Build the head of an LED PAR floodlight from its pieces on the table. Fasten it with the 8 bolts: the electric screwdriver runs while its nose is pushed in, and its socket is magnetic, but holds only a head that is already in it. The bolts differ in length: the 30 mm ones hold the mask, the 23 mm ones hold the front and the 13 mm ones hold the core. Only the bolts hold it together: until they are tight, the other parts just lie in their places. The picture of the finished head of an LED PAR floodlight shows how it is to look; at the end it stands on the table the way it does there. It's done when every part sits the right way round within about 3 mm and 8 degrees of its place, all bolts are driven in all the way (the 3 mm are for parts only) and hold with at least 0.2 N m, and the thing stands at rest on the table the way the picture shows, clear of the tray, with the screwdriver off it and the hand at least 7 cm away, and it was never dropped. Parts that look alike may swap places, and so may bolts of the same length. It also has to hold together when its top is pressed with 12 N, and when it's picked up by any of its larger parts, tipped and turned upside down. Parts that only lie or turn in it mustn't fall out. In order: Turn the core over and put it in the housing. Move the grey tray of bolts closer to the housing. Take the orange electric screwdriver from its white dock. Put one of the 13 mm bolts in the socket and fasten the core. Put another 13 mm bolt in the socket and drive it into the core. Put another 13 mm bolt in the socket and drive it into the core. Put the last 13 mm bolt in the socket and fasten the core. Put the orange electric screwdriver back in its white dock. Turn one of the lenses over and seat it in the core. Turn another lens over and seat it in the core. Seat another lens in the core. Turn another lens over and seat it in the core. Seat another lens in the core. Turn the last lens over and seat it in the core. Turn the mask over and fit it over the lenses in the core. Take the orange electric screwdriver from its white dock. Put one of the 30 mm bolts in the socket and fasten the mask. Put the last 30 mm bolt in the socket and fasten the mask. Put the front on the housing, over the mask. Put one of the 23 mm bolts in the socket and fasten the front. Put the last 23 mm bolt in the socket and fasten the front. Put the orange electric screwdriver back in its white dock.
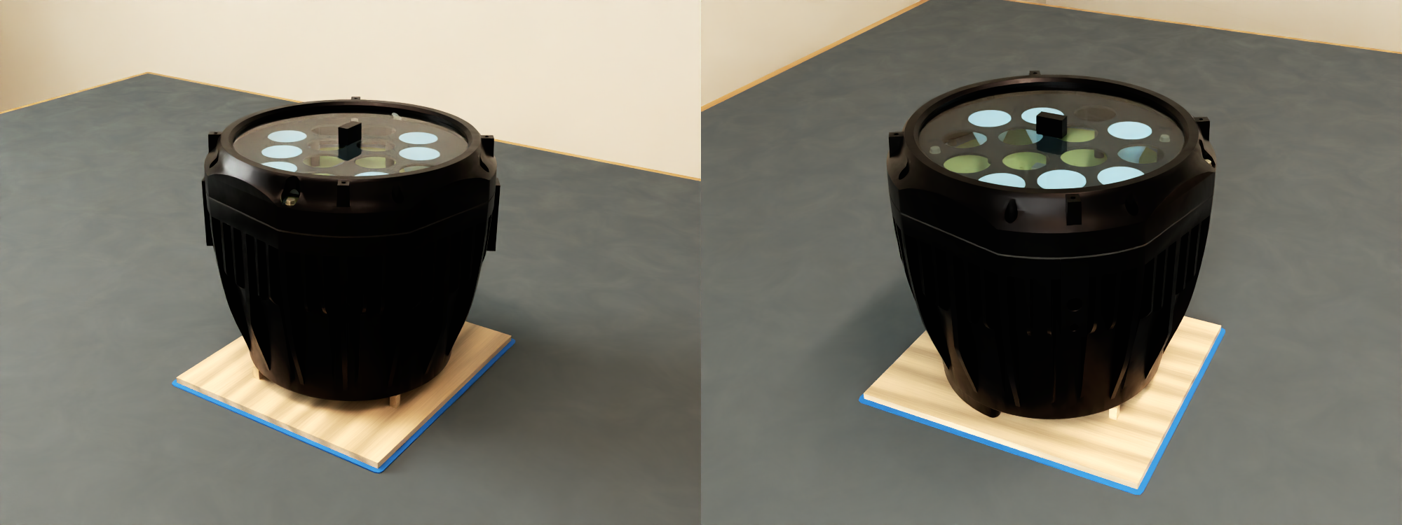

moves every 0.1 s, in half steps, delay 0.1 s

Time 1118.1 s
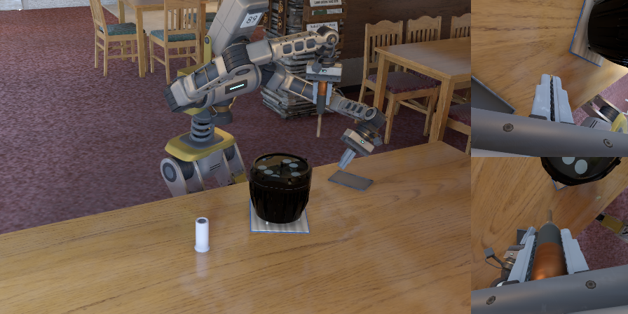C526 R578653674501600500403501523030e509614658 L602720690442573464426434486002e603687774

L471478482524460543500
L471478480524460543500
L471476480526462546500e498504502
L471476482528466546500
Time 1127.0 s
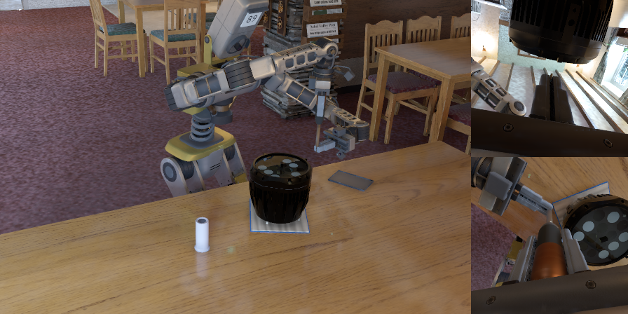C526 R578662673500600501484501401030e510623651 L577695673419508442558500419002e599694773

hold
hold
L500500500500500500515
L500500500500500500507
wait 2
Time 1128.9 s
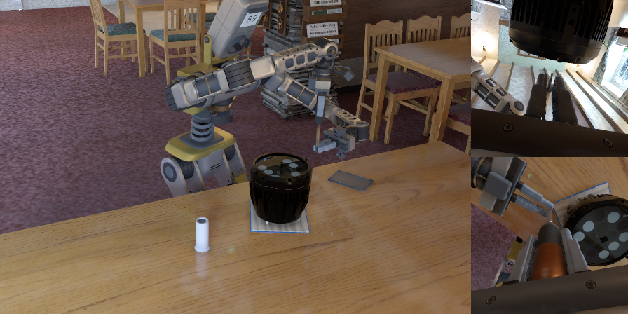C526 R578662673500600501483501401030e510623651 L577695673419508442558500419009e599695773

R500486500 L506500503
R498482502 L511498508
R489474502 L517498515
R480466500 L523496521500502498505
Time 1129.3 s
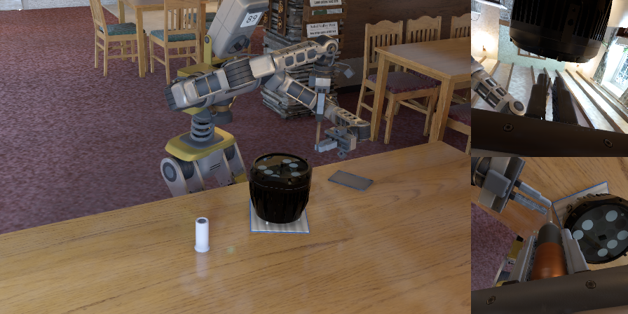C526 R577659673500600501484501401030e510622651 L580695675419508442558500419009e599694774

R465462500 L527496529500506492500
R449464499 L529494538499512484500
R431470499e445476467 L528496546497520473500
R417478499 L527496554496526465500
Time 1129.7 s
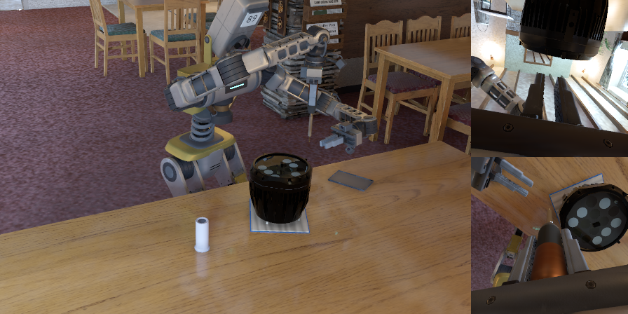C526 R568652673501600500483500401030e505619648 L585694682416515447553494415014e601691776

R409494497 L523498561496532457500
R411514498 L522496565495536450500
R421530497 L520496565495538448500
R435540500 L522498567496540446500
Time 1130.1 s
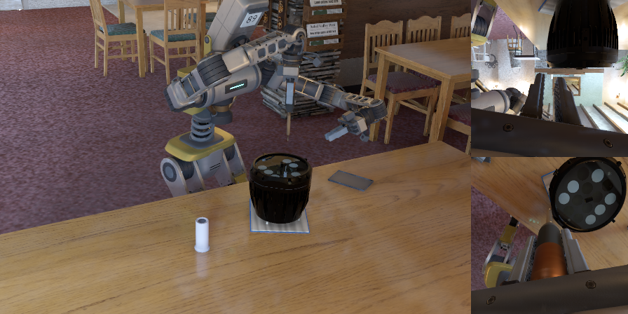C526 R550653673501600500483500401030e491617639 L590693695415542467526477406014e604683777

R453540501e464514475 L526498568494540446500
R471536501 L528494566494540446500e510456520
R486524501 L531494565496538446500e511446529
R496514501 L533494561495538448500e507436536
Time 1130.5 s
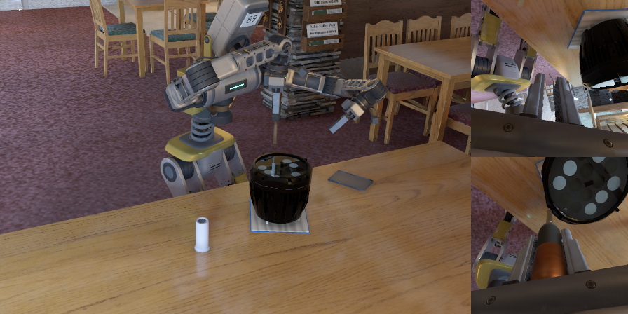C526 R541661673500600500484501401030e482620633 L596692709432572487487471405014e607674780

R500506500 L533494563495540448500e502434545
R500502500 L533494563495540448500
L533494561495538448500
L532490557495536450500
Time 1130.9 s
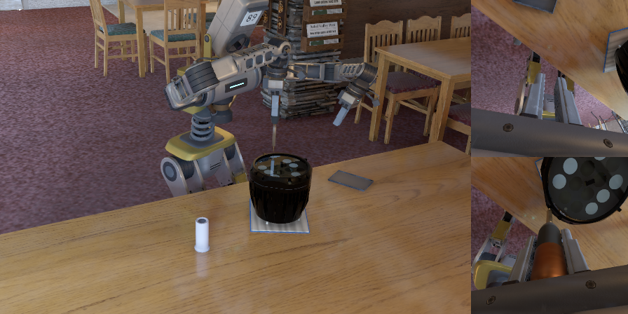C526 R540663673500600501483501401030e482620632 L604691724468595500446482418014e607661792

L527490550496532455500
L523492541497526463500
L517494530497520473500
L511494518499514484500
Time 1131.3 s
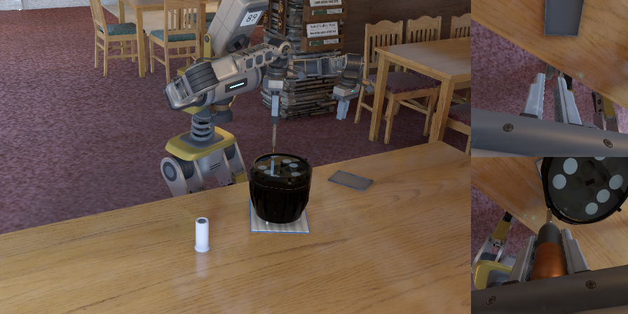C526 R540663673500600501483501401030e482620632 L609689733496600501428498431014e604659801

L506496509500506492500
hold
hold
hold
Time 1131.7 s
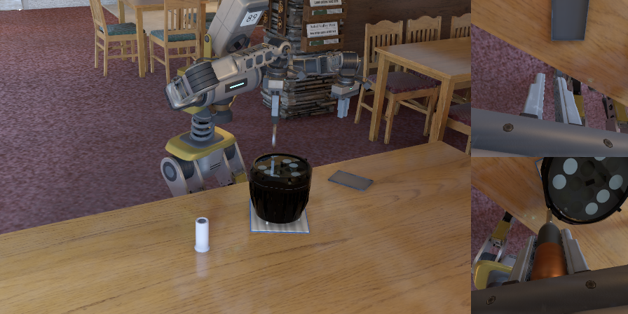C526 R540663673500600501483501401030e482620632 L610689735500600500426500433014e604658802

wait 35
R500500500
R500506500
R500512498
R500514498
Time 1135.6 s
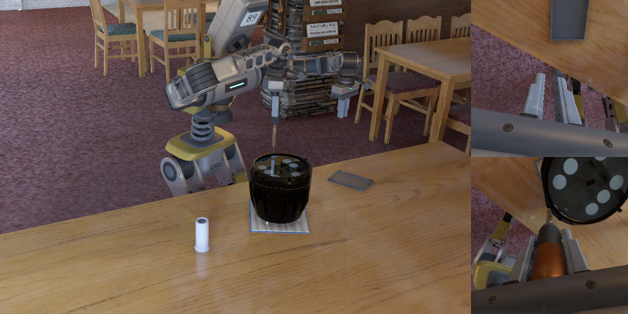C526 R541664673500600501483501401030e482621631 L610689735500600500426500433014e604658802

R500512500
hold
hold
hold
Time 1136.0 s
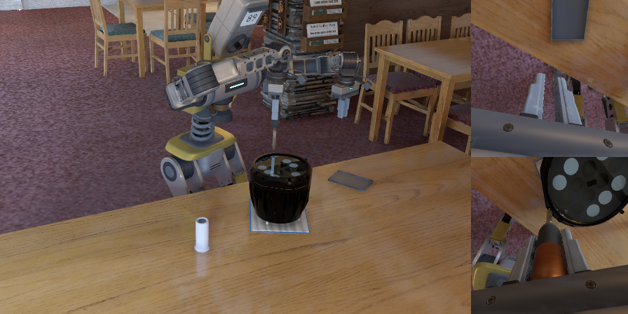C526 R541666673500600501483501401030e482622631 L610689735500600500426500433014e604658802

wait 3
R500502500
R500508500e505514495
R500510500
hold
hold
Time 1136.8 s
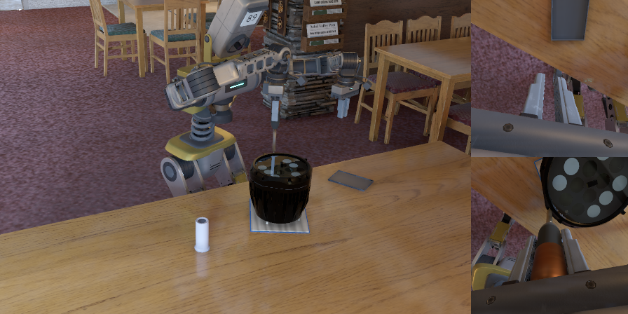C526 R541667673500600501484501401030e483624630 L610689735500600500426500433014e604658802

hold
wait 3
R500500500
R500506498
R500510498
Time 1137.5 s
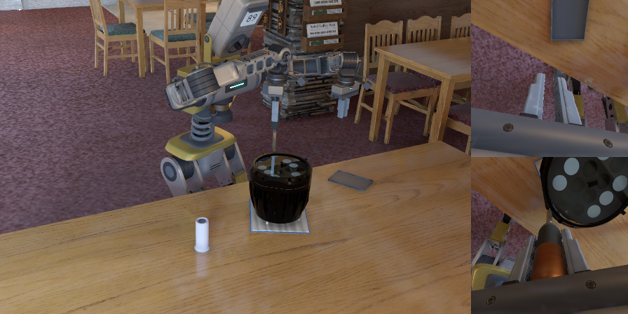C526 R541668673500600500483501401030e483624630 L610689735500600500426500433014e604658802

R500510500
R500508500
hold
hold
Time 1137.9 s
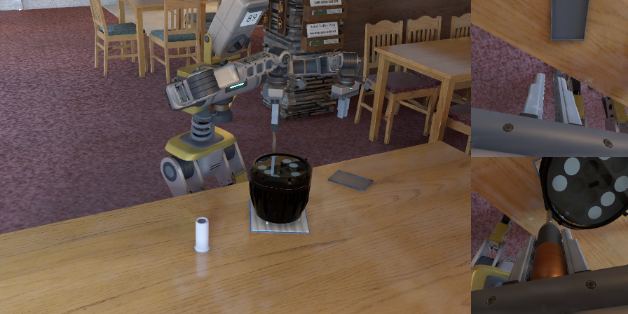C526 R541670672500600501484501401030e483625630 L610689735500600500426500433014e604658802

hold
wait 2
R500500500e505508497
R500504500
R500506500
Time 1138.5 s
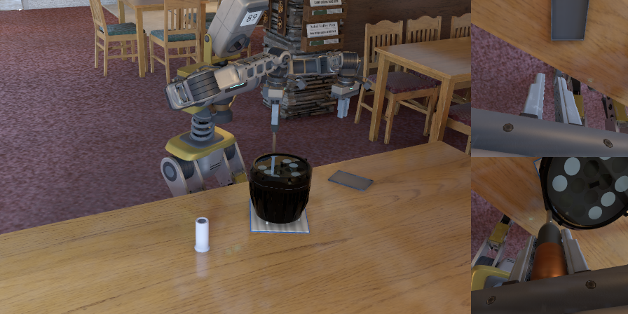C526 R541670672500600501483501401030e483626629 L610689735500600500426500433014e604658802

hold
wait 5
R500504502
R500508502
R500510502
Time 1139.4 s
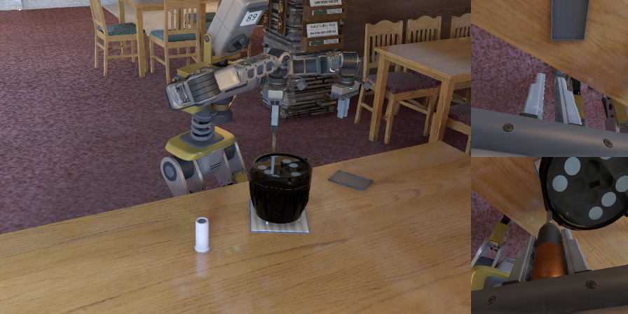C526 R541671673500600500483500401030e484626629 L610689735500600500426500433014e604658802

R500510500
R500510500
hold
R500510500
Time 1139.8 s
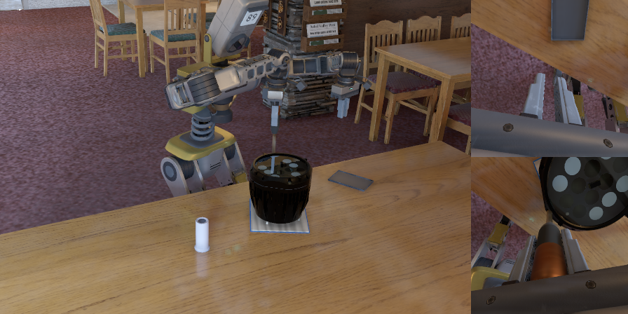C526 R541672673500600500483500401030e484627629 L610689735500600500426500433014e604658802

hold
hold
hold
hold
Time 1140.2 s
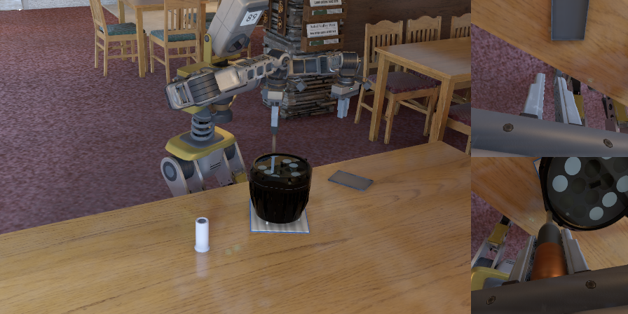C526 R540672673500600500483500401030e484627629 L610689735500600500426500433014e604658802

hold
R498508500
hold
R500508500
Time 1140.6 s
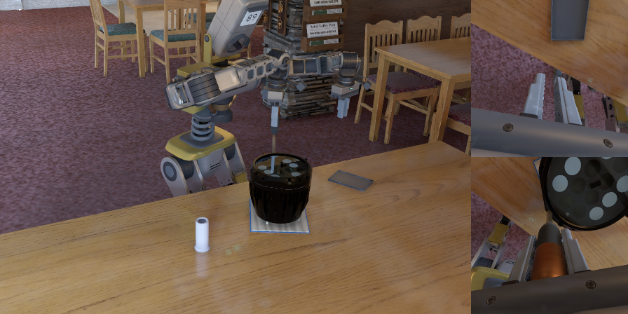C526 R540672673501600500483500401030e483627629 L610689735500600500426500433014e604658802

hold
R500510500
hold
hold
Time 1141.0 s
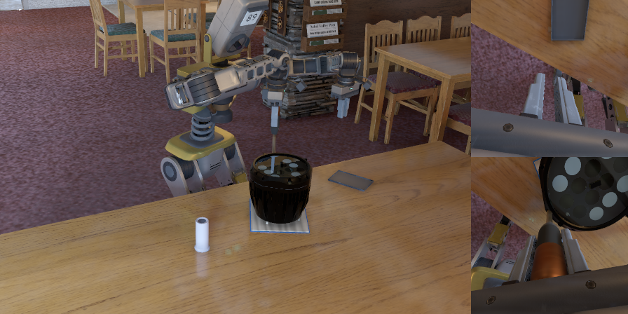C526 R540672673500600500483500401030e484627629 L610689735500600500426500433014e604658802

hold
hold
hold
R500508500
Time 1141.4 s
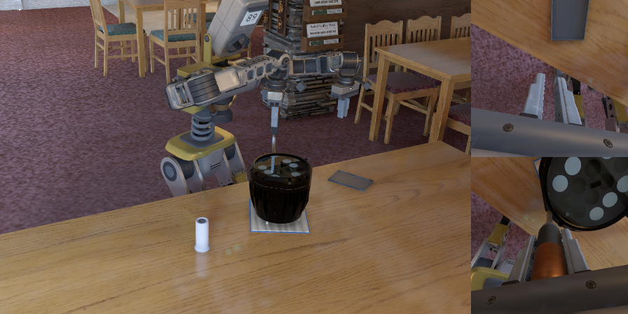C526 R540672673500600500483500401030e484627629 L610689735500600500426500433014e604658802

hold
hold
R500508500
hold
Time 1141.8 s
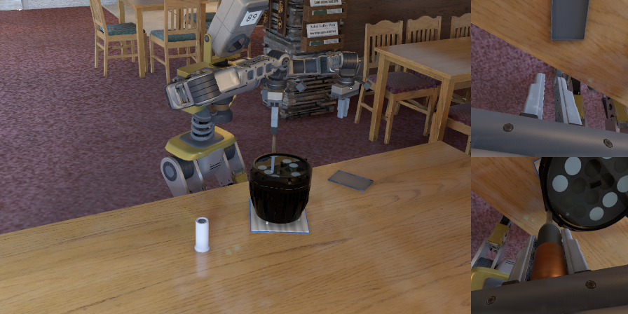C526 R540672673500600500483501401030e484627629 L610689735500600500426500433014e604658802

R500510500
hold
hold
hold
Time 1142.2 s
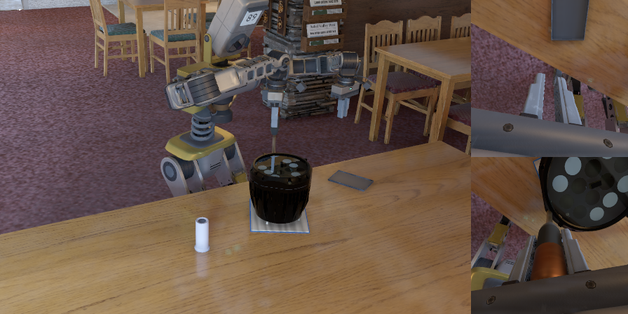C526 R540673673500600500483501401030e484627629 L610689735500600500426500433014e604658802

hold
hold
hold
hold
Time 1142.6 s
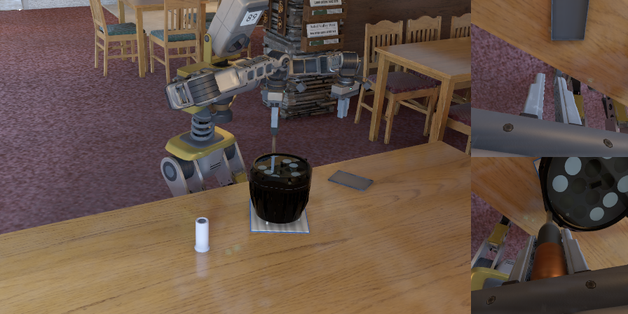C526 R541673673500600500483501401030e484627629 L610689735500600500426500433014e604658802

hold
R500508500
hold
R500510500
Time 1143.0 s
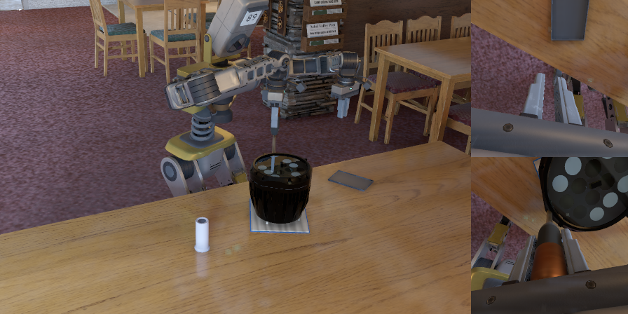C526 R541673673500600500483501401030e484627629 L610689735500600500426500433014e604658802

hold
hold
hold
R500510500
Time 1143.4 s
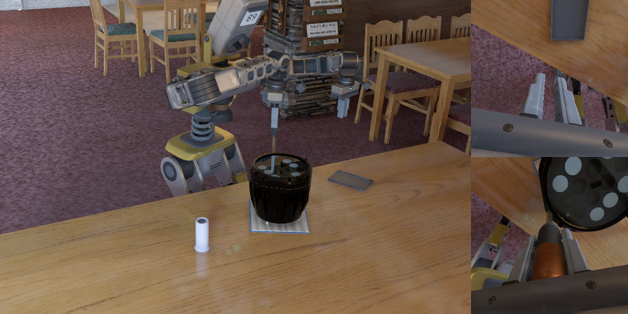C526 R541673673500600500483500401030e484627629 L610689735500600500426500433014e604658802

hold
hold
hold
hold
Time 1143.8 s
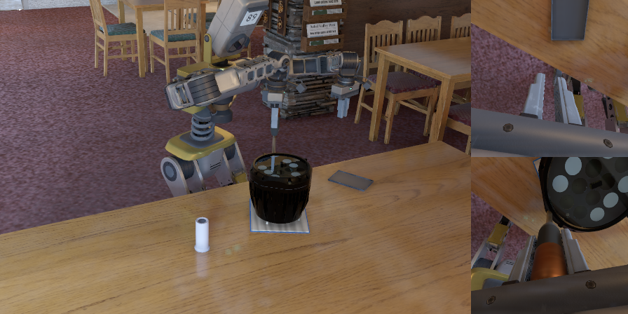C526 R541673673500600500483500401030e484627629 L610689735500600500426500433014e604658802

R500510500
hold
hold
hold
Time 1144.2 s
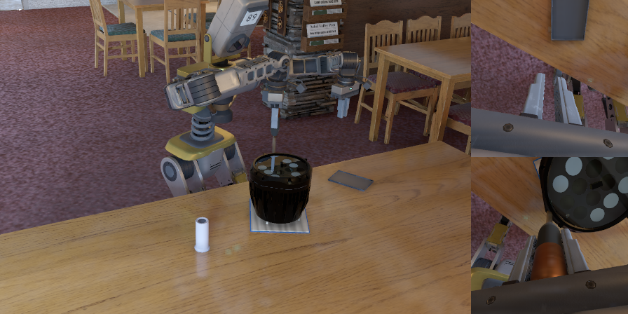C526 R541674673500600500484500401030e484628629 L610689735500600500426500433014e604658802

R500510500
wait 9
R500508500
R500504500
R500496500
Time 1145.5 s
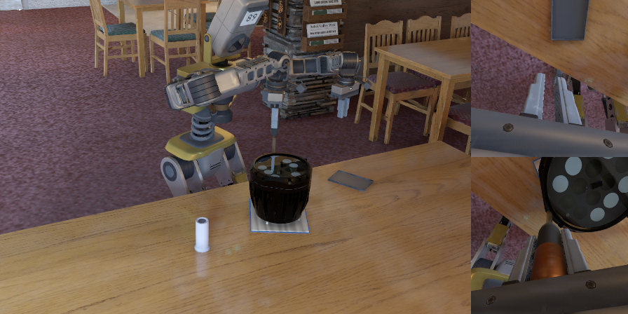C526 R541673673500600500483500401030e484628629 L610689735500600500426500433014e604658802

R500492500
R500490500
R500486500
R500484500
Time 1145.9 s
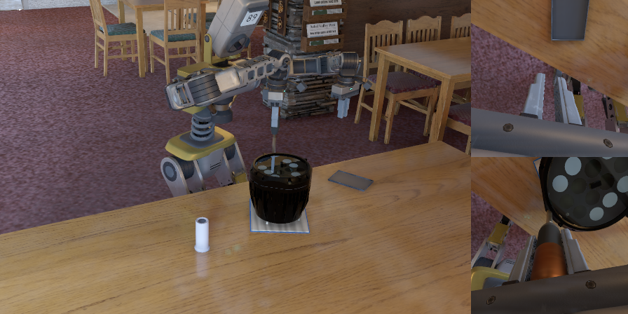C526 R541671672500600501483501401030e484627629 L610689735500600500426500433014e604658802

hold
hold
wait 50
R500496502
R500492500
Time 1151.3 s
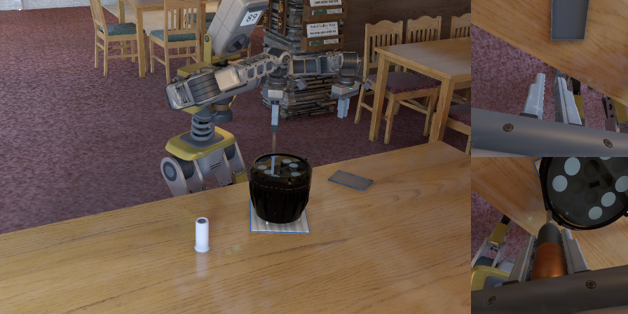C526 R541670672500600501483501401030e484626629 L610689735500600500426500433014e604658802

R498482498
R499468496500502500500
R497456483498508498500
R494450464498516498500
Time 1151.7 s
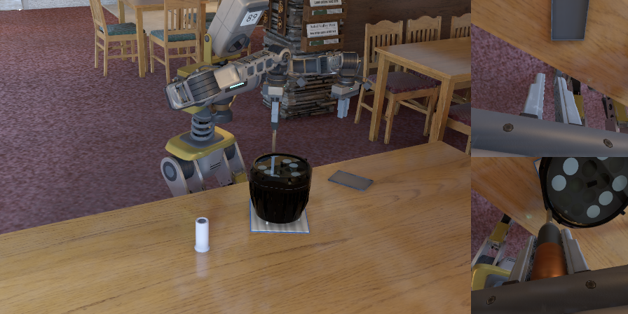C526 R540666672500600501482501402030e482624630 L610689735500600500426500433014e604658802

R489452441499524496500
R481460419497532495500
R473474405495540493500e436500484
R467486404495544493500
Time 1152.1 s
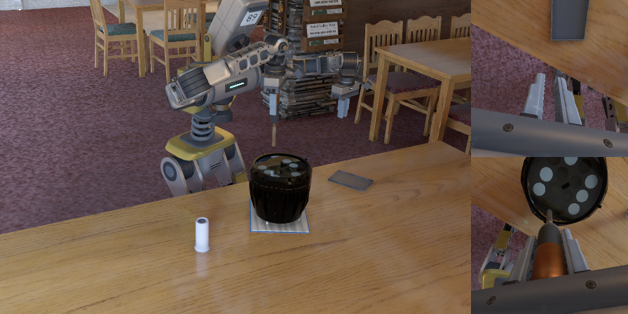C526 R538657660503600499466500406030e475623628 L610689735500600500426500433014e604658802

R461494405497544495500
R455498404499544496500
R448504407498544498500
R444510410498544498500e432520495
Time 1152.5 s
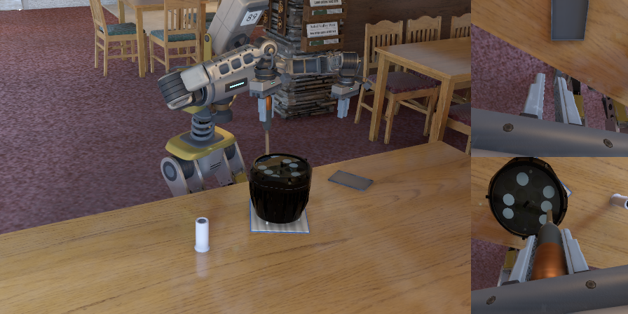C526 R528656636507600495434501425030e457628624 L610689735500600500426500433014e604658802

R441516416500544498500
R435522423500542498500
R432530428502542500500
R431536432504544501500
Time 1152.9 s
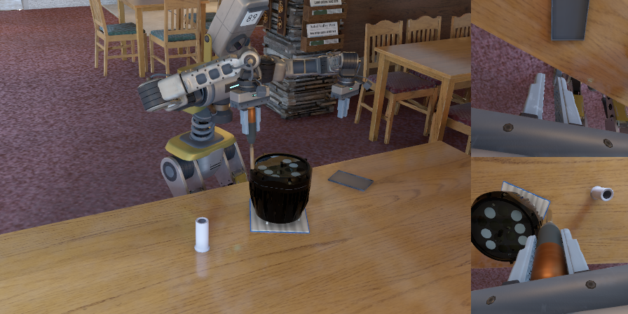C526 R515660618506600493414502450030e443634624 L610689735500600500426500433014e604658802

R428542438504542501500
R425546445504542503500
R423550455506540503500
R426558462506538503500
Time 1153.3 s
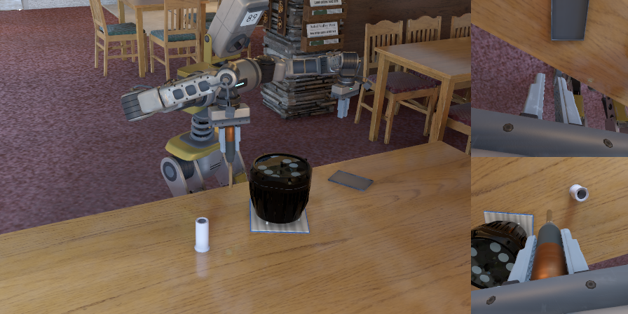C526 R499670605503600495402502480030e430643625 L610689735500600500426500433014e604658802

R433562469506534503500
R445564478506528503500
R462564487504520503500
R477564494502512500500
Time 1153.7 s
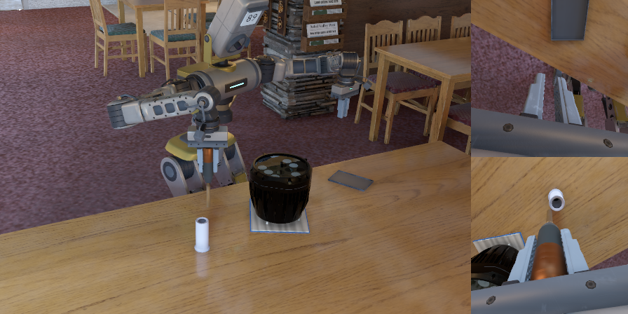C526 R486682600501600499400501502030e423648628 L610689735500600500426500433014e604658802

R488560500500506500500
R496556501500502500500
R500556502
R500556500
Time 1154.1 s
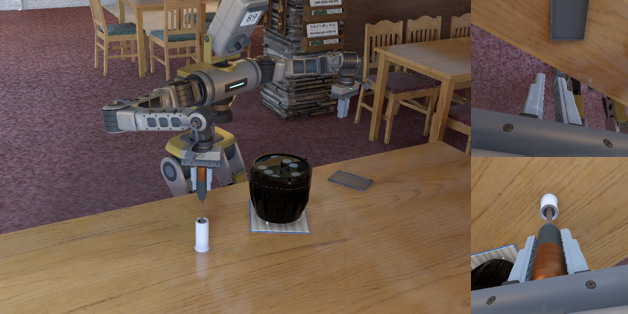C526 R483696599500600500400500508030e419652630 L610689735500600500426500433014e604658802

R500554500
R500550498
R500540498
R500532500
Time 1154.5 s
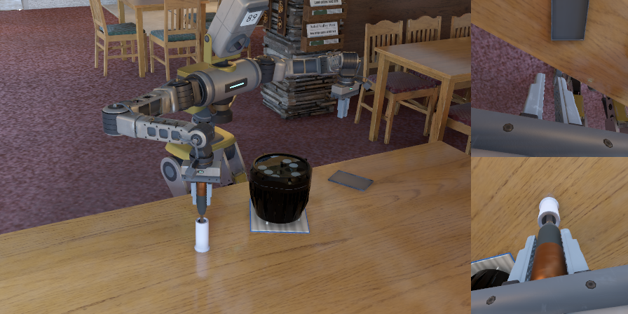C526 R483708599500600500400500508030e418654631 L610689735500600500426500433014e604658802

R500522500
R500514500
R500508500
R500504500
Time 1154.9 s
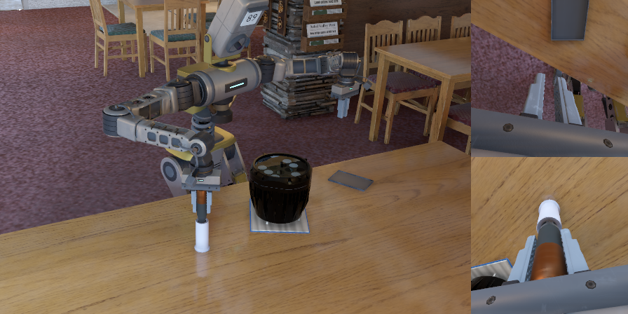C526 R483714599500600500400500508030e418655631 L610689735500600500426500433014e604658802

R500502500
hold
hold
hold
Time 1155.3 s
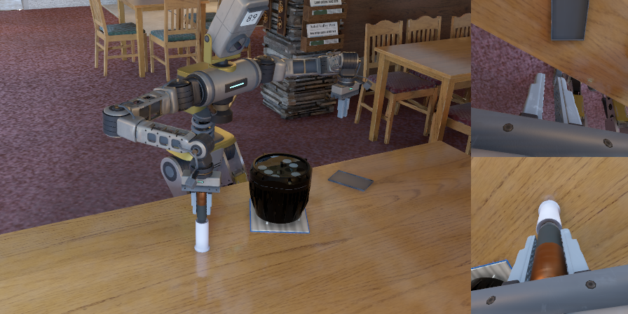C526 R483715599500600500400500508030e418655631 L610689735500600500426500433014e604658802

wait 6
R500500502500500500528
hold
R500498500
hold
hold
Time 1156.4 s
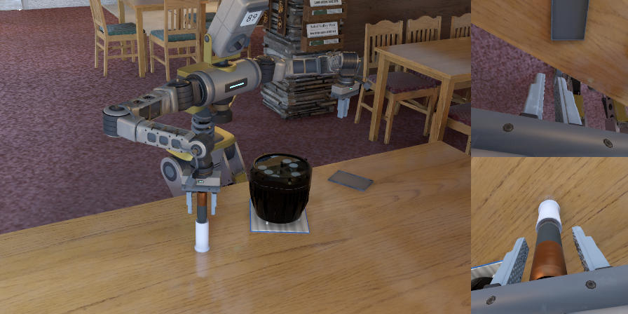C526 R483714599500600500400500508058e418655631 L610689735500600500426500433014e604658802

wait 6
R500496500
R500492502
R500484502
R500474500
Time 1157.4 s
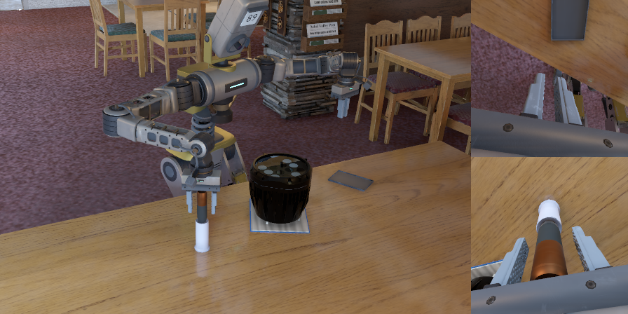C526 R483714599500600500400500508058e418655631 L610689735500600500426500433014e604658802

R500462498e502488498
R502454498
R502444498
R500440500
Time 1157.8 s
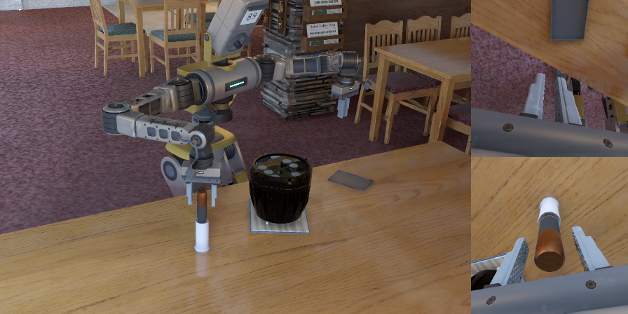C526 R483704599500600500400500508058e418653631 L610689735500600500426500433014e604657802

R500442500
R498450500
R500464500
R500476500
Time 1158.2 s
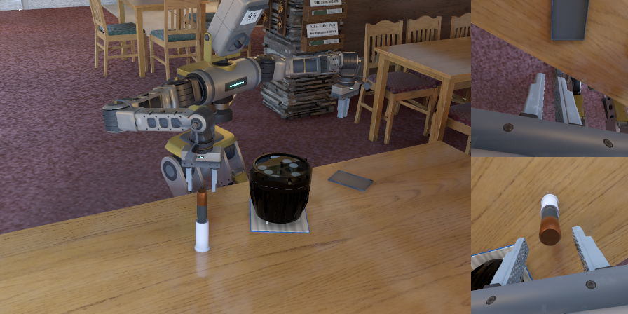C526 R483694599500600500400501508058e419651630 L610689735500600500426500433014e604657802

R500488500
hold
hold
hold
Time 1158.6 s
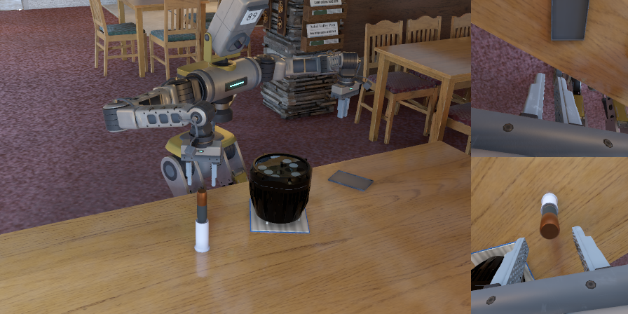C526 R483690599500600500400500508058e419651630 L610689735500600500426500433014e604657802

hold
hold
hold
hold
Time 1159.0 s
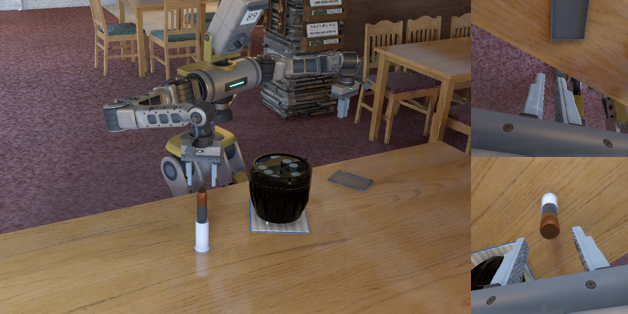C526 R483690599500600500400500508058e419651630 L610689735500600500426500433014e604657802

hold
hold
hold
hold
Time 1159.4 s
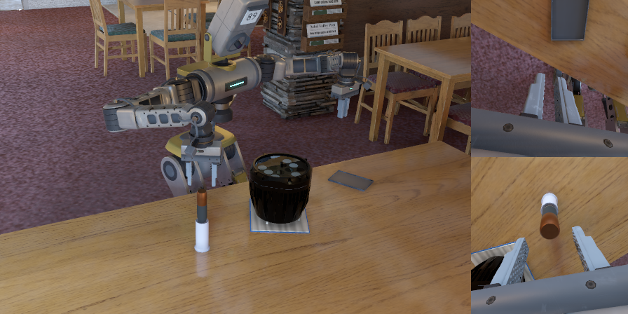C526 R483690599500600500400500508058e419651630 L610689735500600500426500433014e604657802

done
